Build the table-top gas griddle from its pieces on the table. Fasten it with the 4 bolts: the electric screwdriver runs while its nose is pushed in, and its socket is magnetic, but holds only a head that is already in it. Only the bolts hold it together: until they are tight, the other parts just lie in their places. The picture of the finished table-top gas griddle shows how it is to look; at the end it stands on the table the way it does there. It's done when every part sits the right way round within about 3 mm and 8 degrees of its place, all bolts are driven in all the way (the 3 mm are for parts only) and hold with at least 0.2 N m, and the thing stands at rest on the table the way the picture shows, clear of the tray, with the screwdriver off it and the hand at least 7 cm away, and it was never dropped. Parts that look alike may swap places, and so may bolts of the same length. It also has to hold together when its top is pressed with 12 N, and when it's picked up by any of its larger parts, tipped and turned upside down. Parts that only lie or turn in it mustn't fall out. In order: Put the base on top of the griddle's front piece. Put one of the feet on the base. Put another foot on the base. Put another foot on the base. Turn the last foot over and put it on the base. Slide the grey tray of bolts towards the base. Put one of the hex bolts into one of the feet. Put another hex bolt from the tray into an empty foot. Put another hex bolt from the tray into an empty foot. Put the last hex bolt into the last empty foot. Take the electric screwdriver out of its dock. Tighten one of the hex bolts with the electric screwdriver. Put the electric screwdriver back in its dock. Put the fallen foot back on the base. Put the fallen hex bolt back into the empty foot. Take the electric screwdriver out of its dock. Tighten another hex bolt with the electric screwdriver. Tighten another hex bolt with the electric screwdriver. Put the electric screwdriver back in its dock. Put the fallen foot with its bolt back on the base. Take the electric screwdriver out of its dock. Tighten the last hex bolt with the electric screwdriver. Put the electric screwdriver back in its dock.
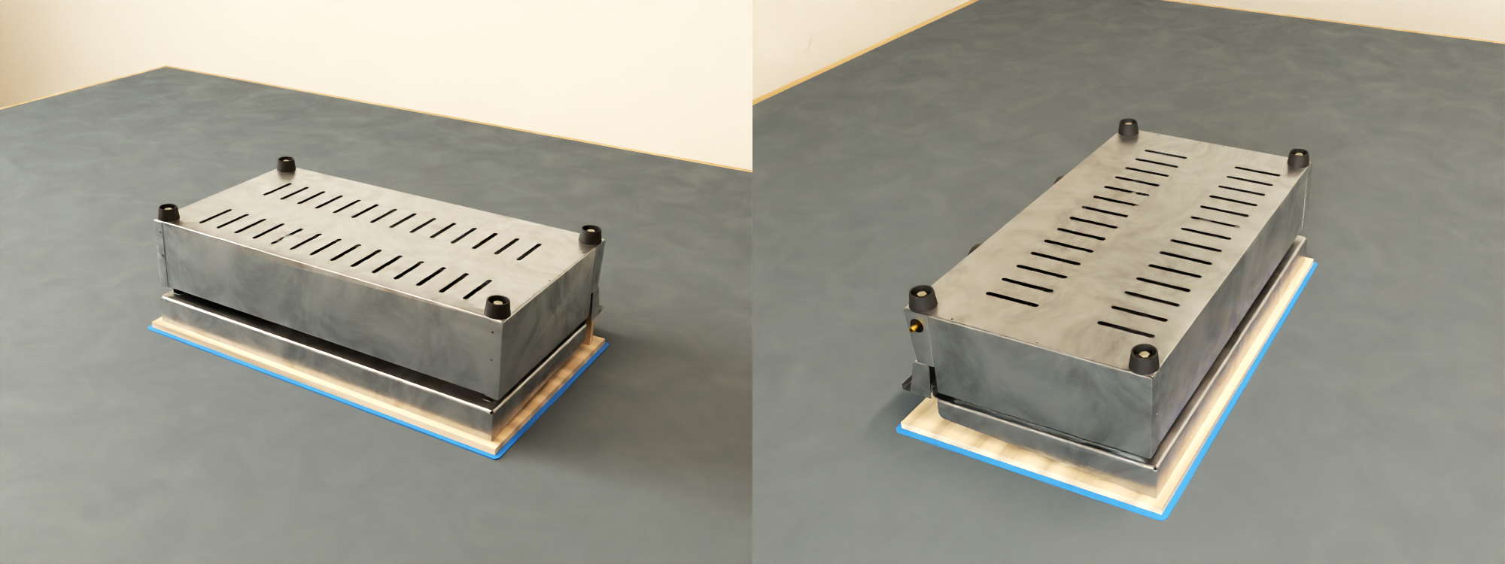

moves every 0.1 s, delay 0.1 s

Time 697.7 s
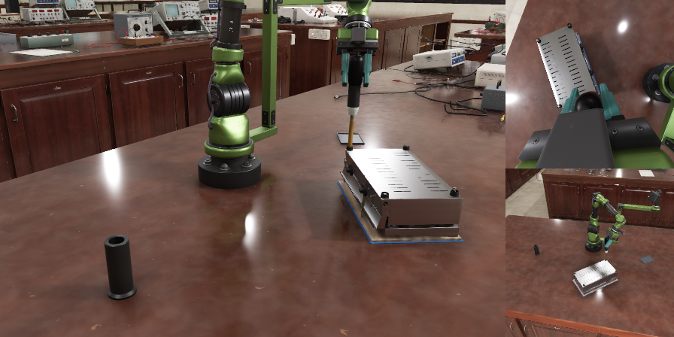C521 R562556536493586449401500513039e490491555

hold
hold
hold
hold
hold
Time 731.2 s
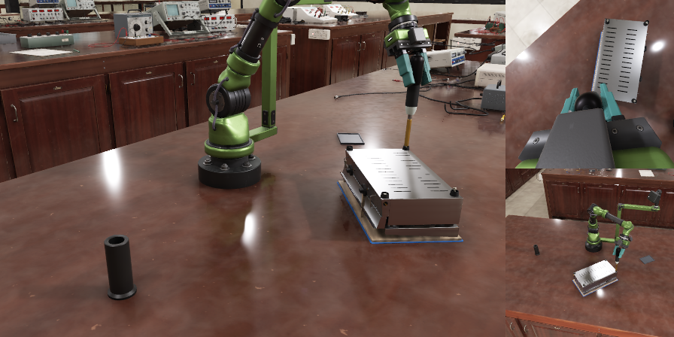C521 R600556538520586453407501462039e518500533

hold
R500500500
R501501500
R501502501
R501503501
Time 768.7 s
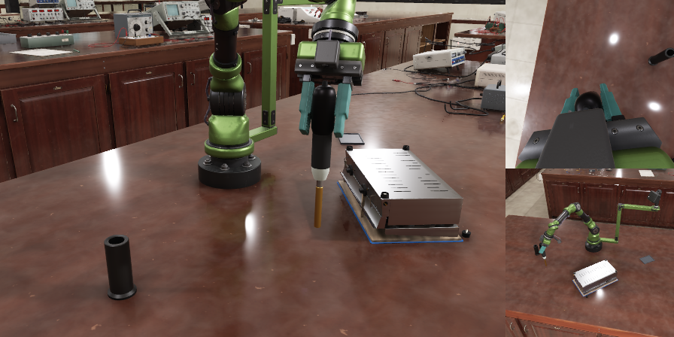C521 R521552417484586452405501532039e486503510

R446500492500503500500e494491515
R447500494500503500500e496492514
R446500496500504500500e497493513
R446500498500504501500e498494511
R446500501500503501500e498495511
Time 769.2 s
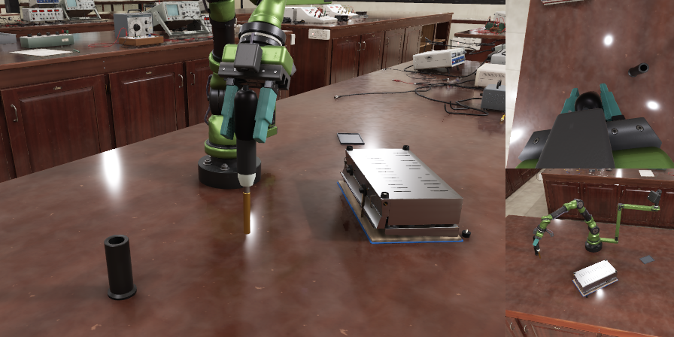C521 R492553414481586452407501538039e483499517

R447501504500503500500e498495510
R447501507500504500500e499496509
R447501508500504500500e499497508
R447500510500503500500e499497506
R448500511500503501500
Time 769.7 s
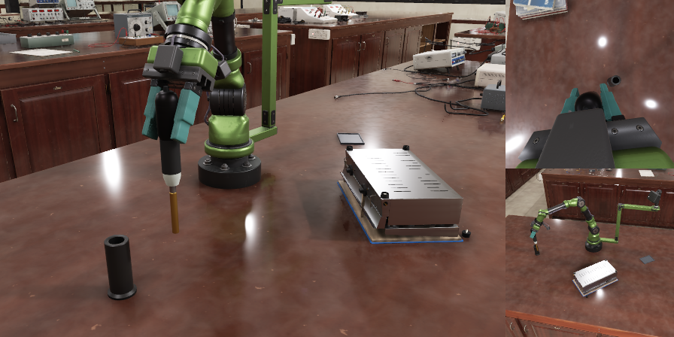C521 R463554417479586454410501543039e482497521

R454500509500503501500e499500501
R462501506
R475502498500501500500e501504491
R484503493
R495507493e504505489
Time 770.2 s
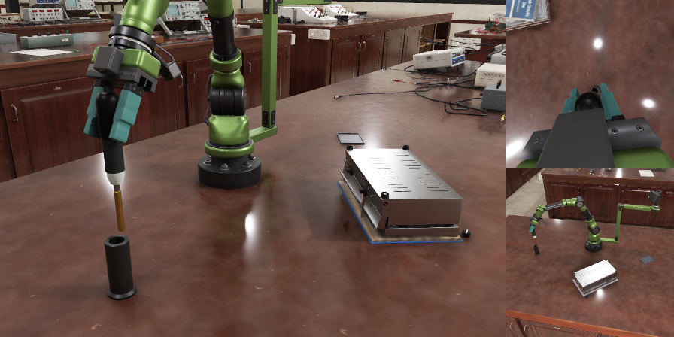C521 R446555418477586454411501546039e482498519

R497512497
R500520499
R499526500
R500531500
R500532500
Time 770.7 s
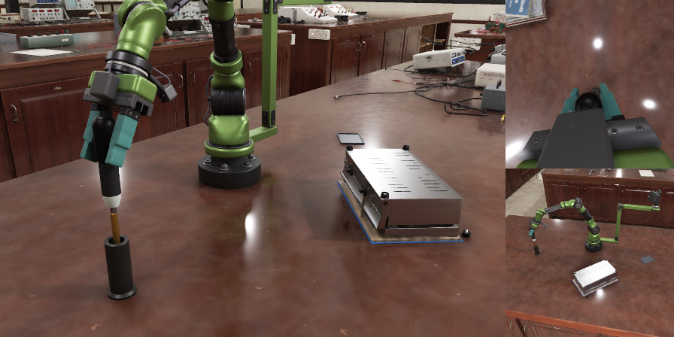C521 R445567417477586454411500546039e482499515

R501530501
R501525501
R500520500
R500514500
R500508500
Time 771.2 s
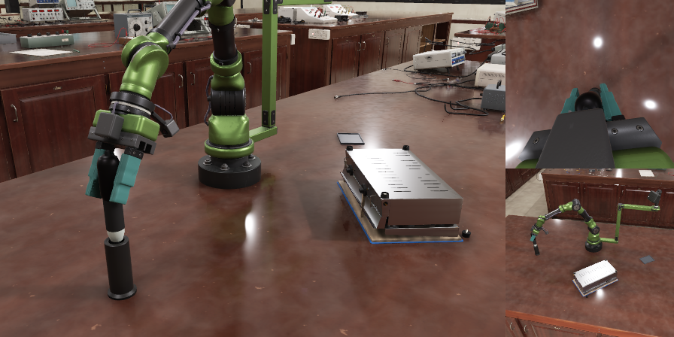C521 R445580417477586454411500546039e482501512

R500505500
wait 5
R500500500500500500523
hold
hold
hold
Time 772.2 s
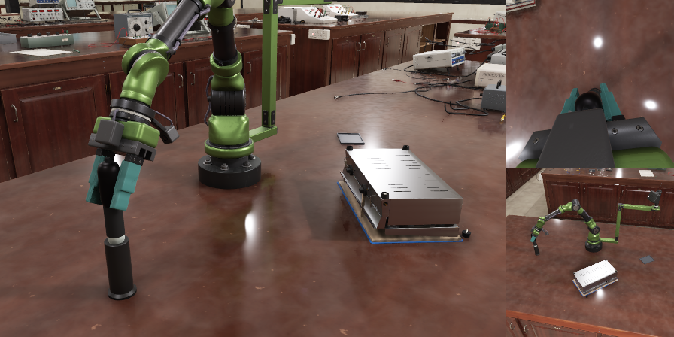C521 R445581417477586454411501546043e482502511

hold
hold
hold
R501500501
R501499501
R501494503
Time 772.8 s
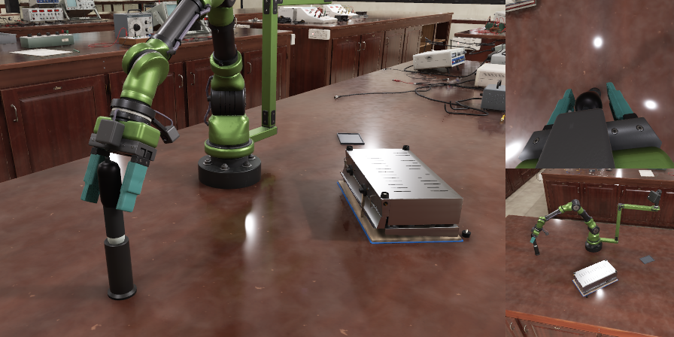C521 R445581417477586454411501546062e482501512

R503488506
R505481510
R507475514
R508468518
R510463519
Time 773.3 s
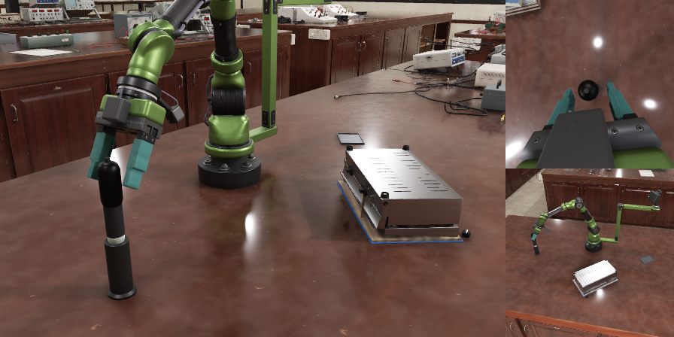C521 R448569423477586454411501546062e484497521

R509465518
R508470516
R505480511
R503490505
hold
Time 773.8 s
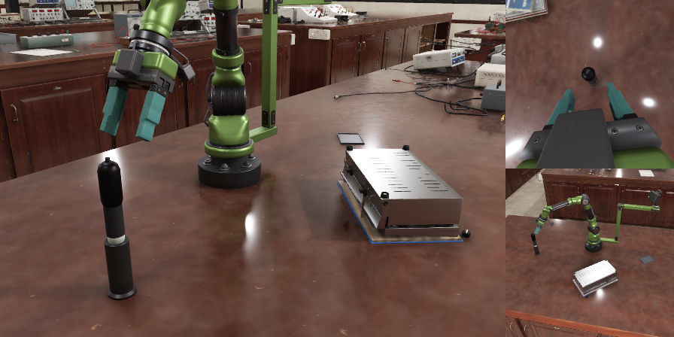C521 R451556430477586454411501546062e485493531

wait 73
R500500500500500500468
R501500501
R503501501501499500500
R512503503501496499500
R526506506502492499500
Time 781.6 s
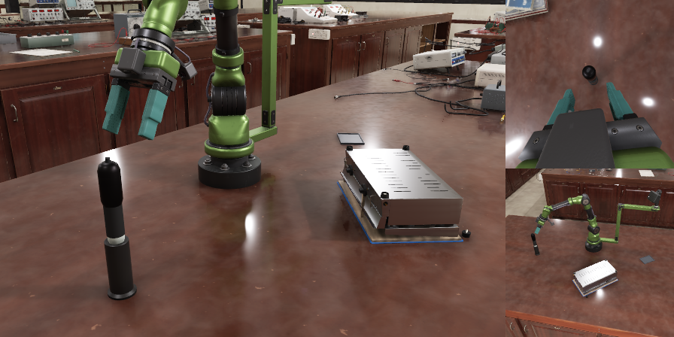C521 R453557431478586454410501544062e485493532

R539509509502488499500
R547511511503485499500
R552512512504483499500
R552512513504483499500
R552512514504483499500
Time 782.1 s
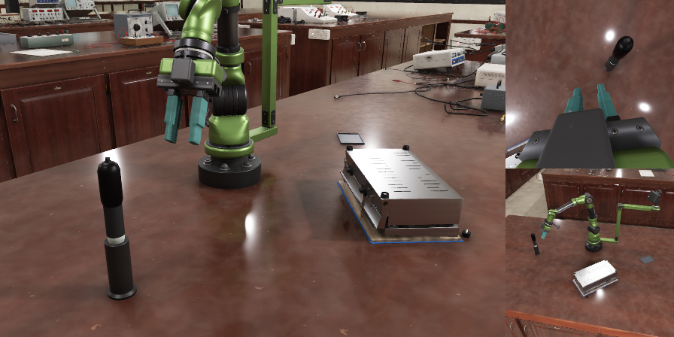C521 R478562437492589455402500518030e486492538

R553511514504483499500
R553512514504483500500
R553512513504483500500
R553513514504482500500
R553513515504482500500
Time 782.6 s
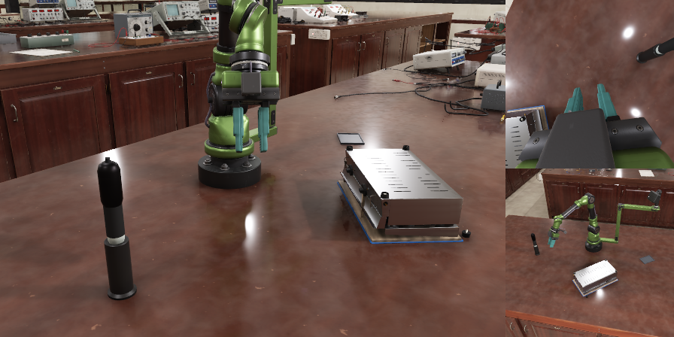C521 R506569445505592461401500486030e488491539

R553512515504483500500
R552511514504483501500
R552511514503483501500
R551512515503483501500
R551512515503483501500
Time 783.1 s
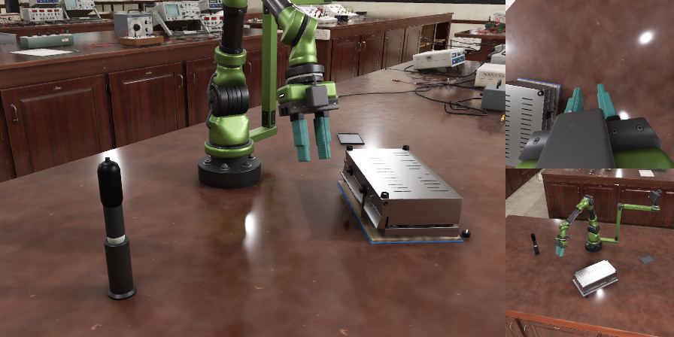C521 R534575453514594470410500456030e493493535

R551512514503483502500
R551513514503483502500
R552512514503483502500
R551512515503483502500
R550511515503483502500
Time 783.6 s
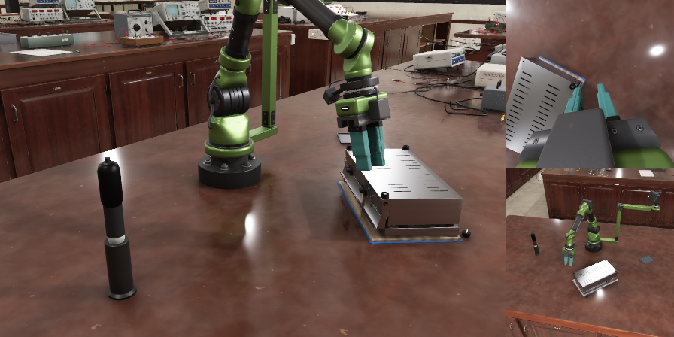C521 R562582461518597481428500430030e504497526

R550511515503483502500
R551511515502483502500
R550512515502483503500
R550512514502483503500
R550512514501483503500
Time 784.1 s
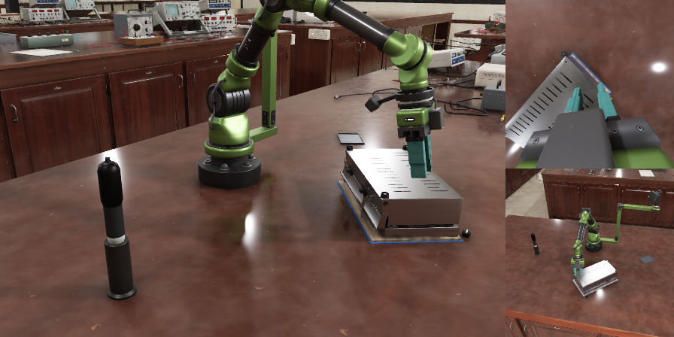C521 R588588469517598491454500411030e519507517

R551512514501483503500
R550512514501483503500
R548512513501483503500
R542513509501486502500
R534514503500491501500
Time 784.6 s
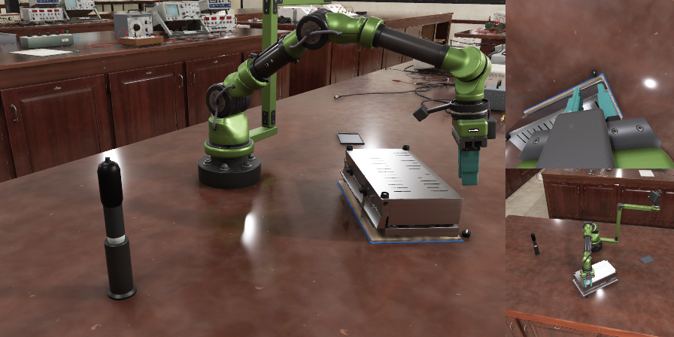C521 R614595476512599498482500402030e539527513

R523511499500495500500
R513507499
R505503499
R502501499
hold
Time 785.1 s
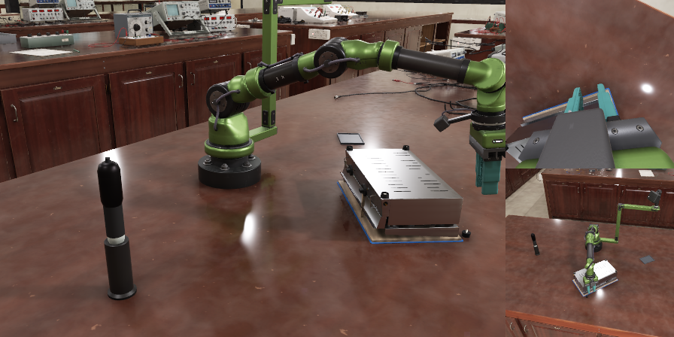C521 R620598476512599499486500401030e545537513

hold
hold
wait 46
R499501500500499500500
R498504499500498501500
R495511496500497503500
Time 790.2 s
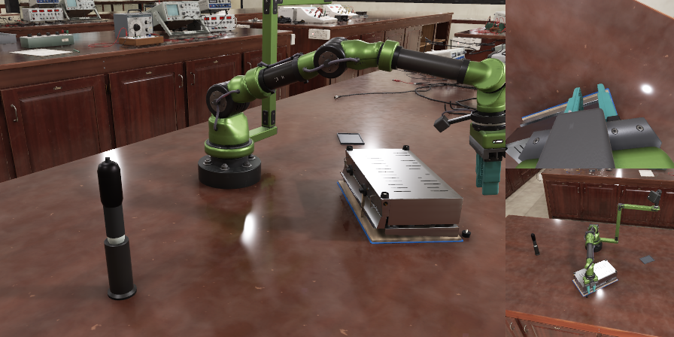C521 R620599475512599499488500401030e545537513

R491518493500495505500
R488525491500492506500
R487528491500492505500
R489528493501494504500
R492526496501497503500
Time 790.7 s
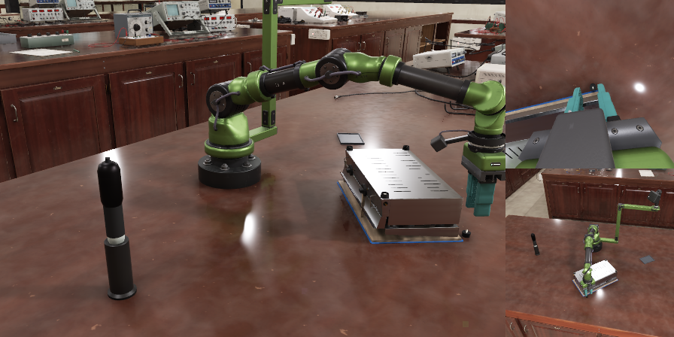C521 R614611471503600500499500400030e546544510

R496523498
R498520499
R499515500
R499511500
R500506501
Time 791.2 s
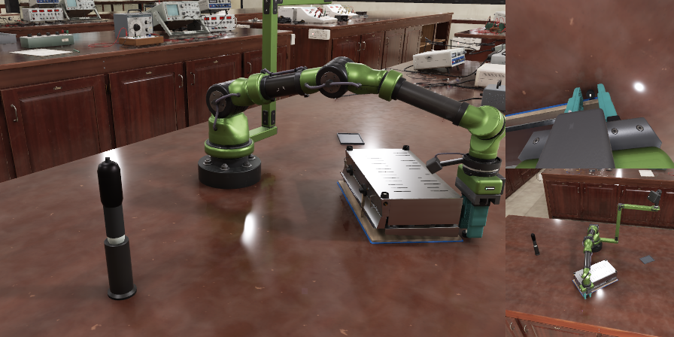C521 R613621471502600500500500400030e546547509

R500503501
R501501500
R501501500
hold
hold
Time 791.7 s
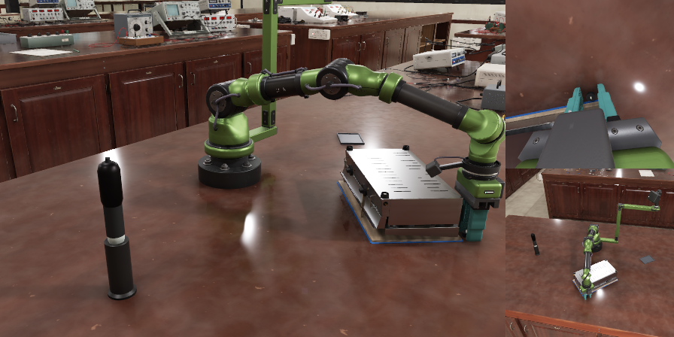C521 R613622471502600500500500400030e546548509

hold
hold
hold
R500500500500499500497
hold
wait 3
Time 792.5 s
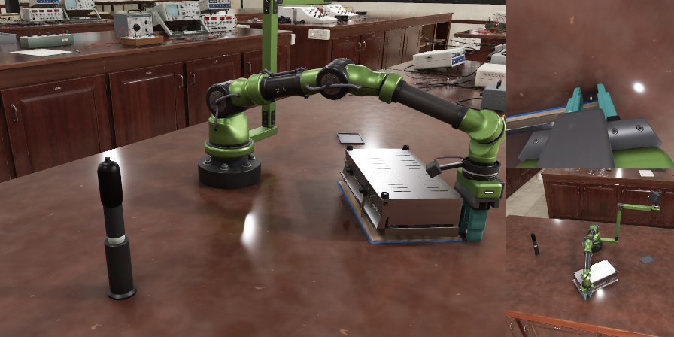C521 R613622471502600500501500400027e546548509

R500500500500500500497
hold
R500500500500500500497
hold
R500500500500500500497
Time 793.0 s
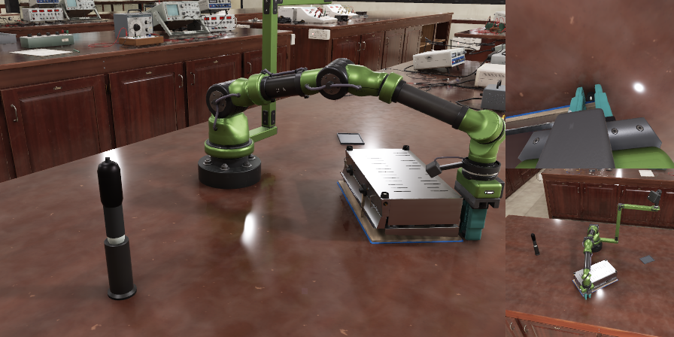C521 R613622471502600500501500400021e546548509

hold
R500500500500500500497
hold
R500500500500500500497
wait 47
R501499502
R502499506
R504499512500499500500
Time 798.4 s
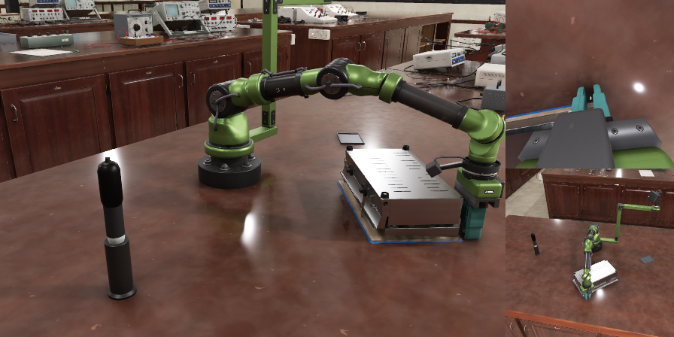C521 R613622472502600500501500400017e546547509

R506499517500497500500
R507499521500496500500
R508499523500495500500
R509500524500492500500
R509500523500489500500
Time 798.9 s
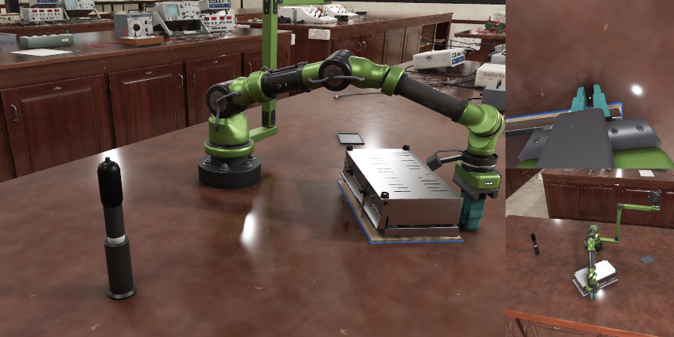C521 R617621483502600500510500400017e548543514

R510499523500486500500
R510500523500483500500
R510501524500481500500
R509501523500481500500
R508500523500481500500
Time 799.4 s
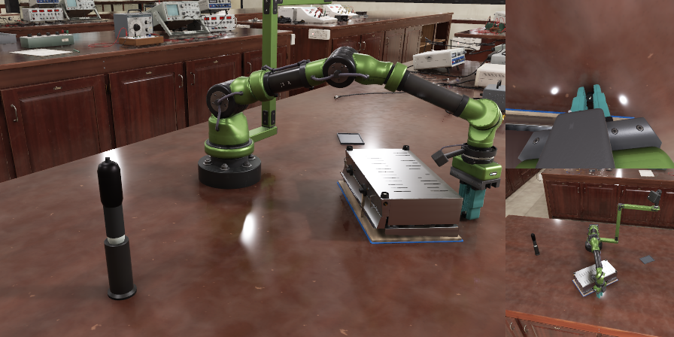C521 R622621495502600501540500408017e550543519

R507499522500481500500
R506498520500481500500
R503499519500482500500
R502500518500482500500
R502500519500481500500
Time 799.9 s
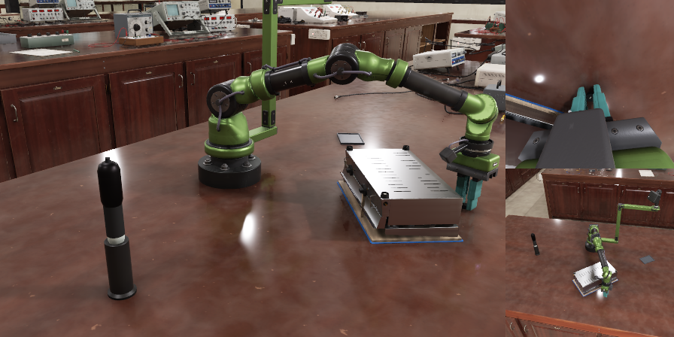C521 R625621506501600501569500427017e552541522

R502500519500481500500
R502500519500482500500
R502500518500482500500
R501500517500481500500e500499501
R500500518500481500500
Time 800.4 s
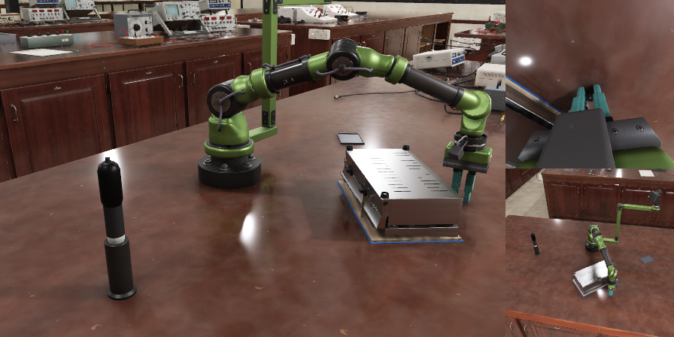C521 R626621516501600501590500455017e552540525

R499500518501481500500
R500500518500481500500
R500500517500482500500
R500500518500482500500
R499500517500481500500
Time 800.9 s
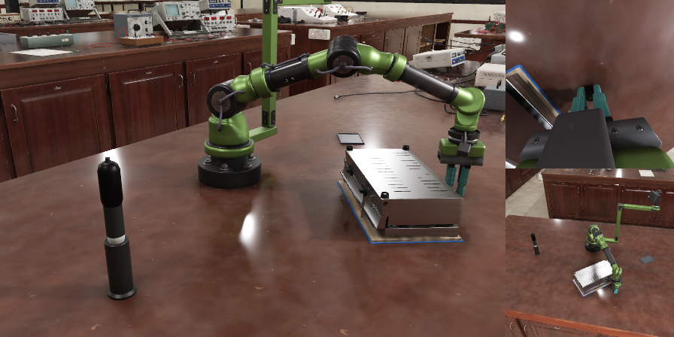C521 R625621526500600502599500488017e552538527

R499500517500481500500
R500500516500483500500
R500501513500487500500
R499501510500491500500
R500501505500495500500
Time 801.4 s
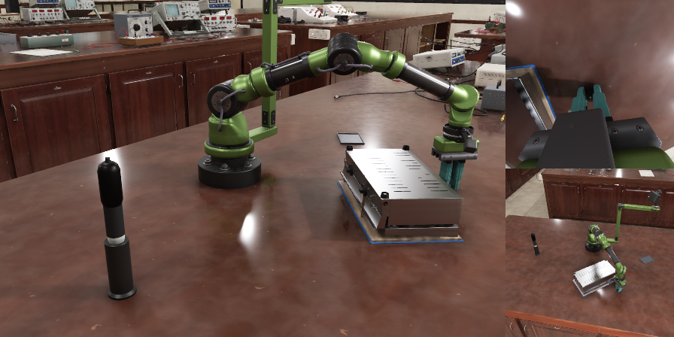C521 R625621533500600501599500516017e552537529

hold
R500501500
hold
hold
hold
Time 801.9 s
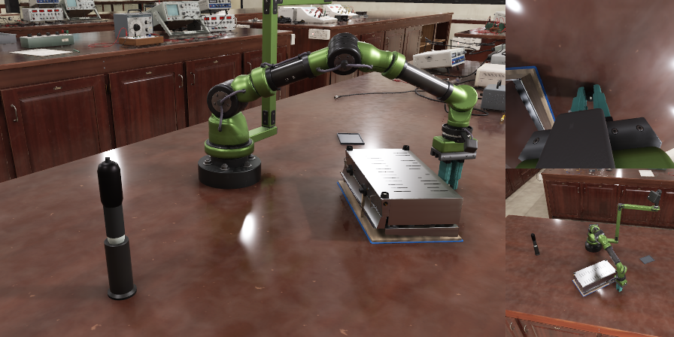C521 R625622534500600501598500518017e552537529

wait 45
R500500500500500500511
hold
hold
hold
hold
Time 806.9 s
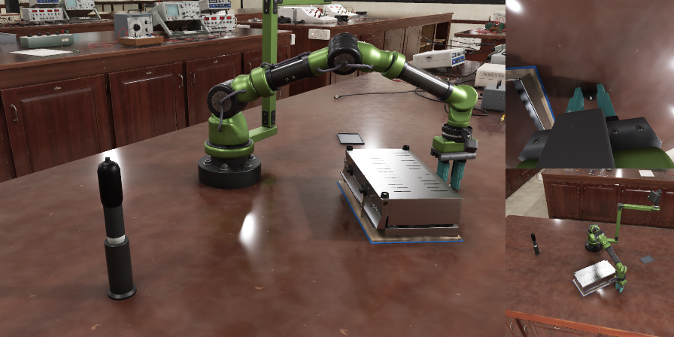C521 R625622534500600502598500518028e552537529

hold
R500499499501500500500
R501499498502500501500
R501499496504500501500
R501499495506499501500
R501498493508500501500
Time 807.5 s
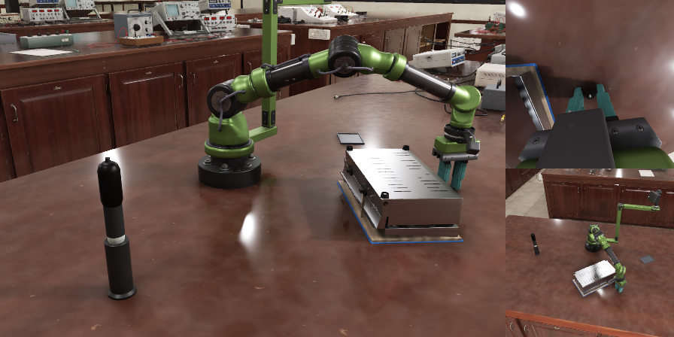C521 R626621532499600507598500518028e553539527

R501500493508500501500
R501501494506500501500
R500501496504500501500
hold
R500500500501500500500
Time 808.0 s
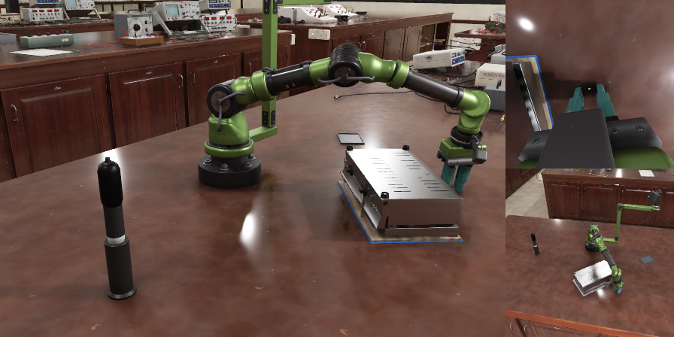C521 R626621529497599517598500518028e553543524

R501500500
hold
R500500500
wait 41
R500500500500500500497
hold
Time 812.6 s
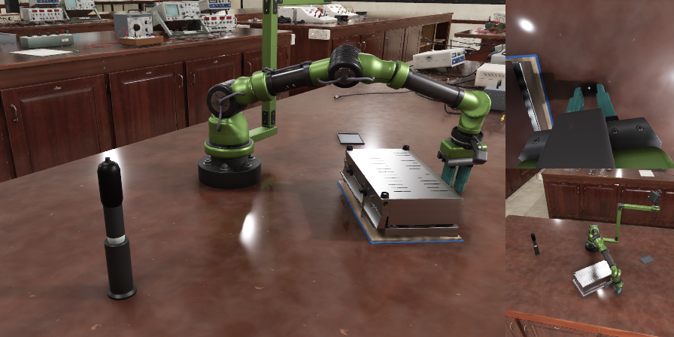C521 R626621529497598517598500518028e553543524

hold
R500500500500500500497
hold
R500500500500500500497
hold
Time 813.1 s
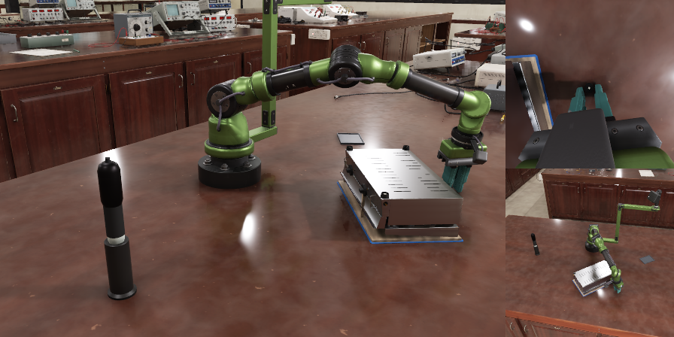C521 R626621529497598517598500518018e553543524

R500500500500500500497
hold
R500500500500500500497
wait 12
R500500500499500500500
R500499500495500499500
R500498500491500498500
R500497500488500498500
R500497500486500498500
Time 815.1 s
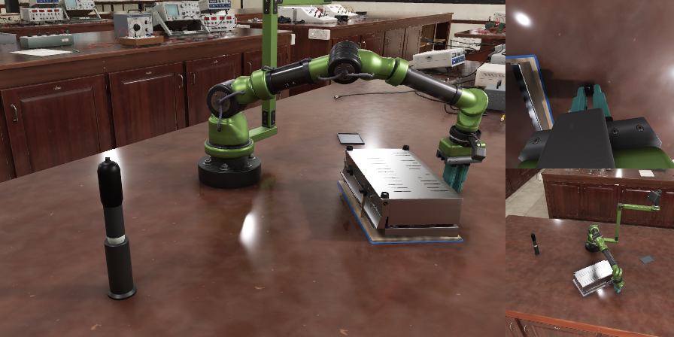C521 R626621529499600508598500518017e552539527

R500497502485500497500
R500498501485500497500
R499498501485500498500
R499498501484500498500
R500498502484500497500
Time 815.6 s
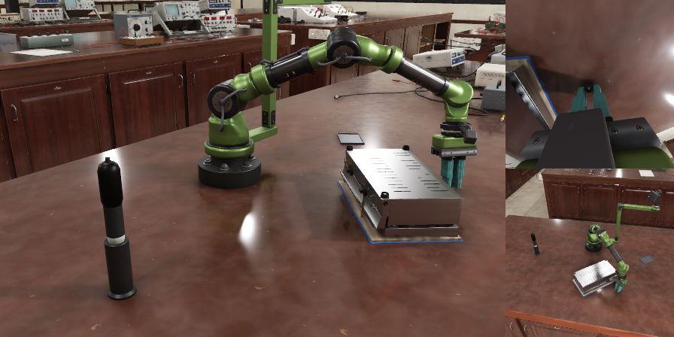C521 R626620530504598481598500518017e552533537

R500499502485500497500
R500498501485500498500
R500498501484500498500
R500498502484500497500
R499499502485500497500
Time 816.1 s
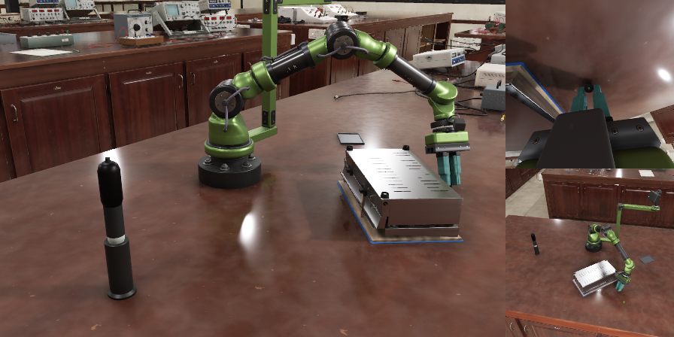C521 R626619531508588454598500518017e553531549

R500499502485500497500
R499500502485500498500
R500499502485500498500
R500498502484500497500
R500499502484500497500
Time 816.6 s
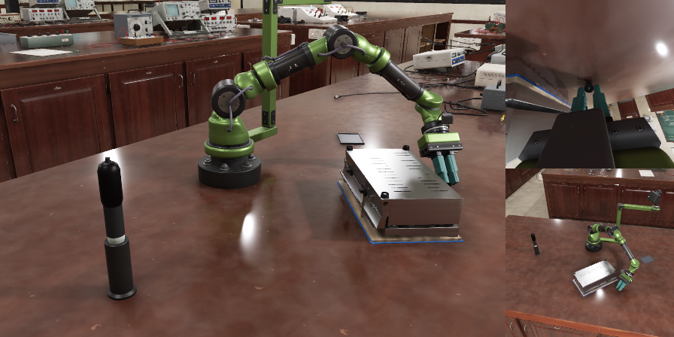C521 R626618532513572431598500518017e554535561

R499499502485500497500
R499500502485500497500
R500500502485500498500
R500500502486500498500
R500500502489500498500
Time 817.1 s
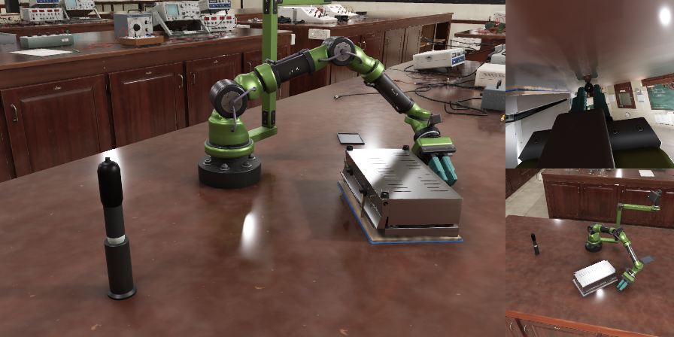C521 R625618533516549414598500518017e556543572

R500500502493500499500
R500500501
R500500500499500500500e501501497
hold
hold
